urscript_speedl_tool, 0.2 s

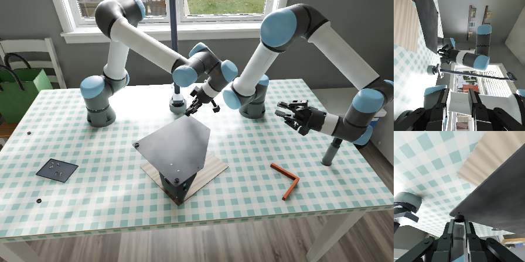R -28 703 914, -56 82 14, -25 -1 -97, 16. L 336 587 771, -87 -1 49, 0 -100 0, 32. Camera 1638, 1 67 74, 100 -1 0

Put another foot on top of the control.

speedl(in_tool([0.005, 0.000, 0.006, 0.00, 0.00, 0.00]), a=5) # right
rq_move(227) # right
speedl(in_tool([0.000, 0.000, 0.000, 0.00, 0.00, 0.00]), a=5) # left
rq_move(160) # left
